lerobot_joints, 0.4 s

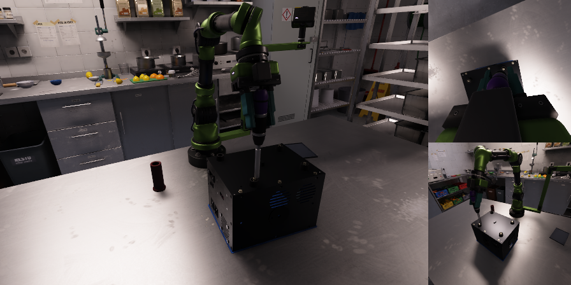R joints 7 11 0 80 -24 78 -19, 479 -71 342, 40 -9 -91, -17 -98 2, 35. Camera 886 -369 524, -83 38 -42, 43 90 -3
{"j1.pos": 7.5, "j2.pos": 10.9, "j3.pos": -0.1, "j4.pos": 79.6, "j5.pos": -23.9, "j6.pos": 77.5, "j7.pos": -19.1, "grip.pos": 37}

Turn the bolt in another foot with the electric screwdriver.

{"j1.pos": 7.5, "j2.pos": 11.1, "j3.pos": -0.2, "j4.pos": 79.1, "j5.pos": -24.0, "j6.pos": 77.9, "j7.pos": -19.4, "grip.pos": 0}
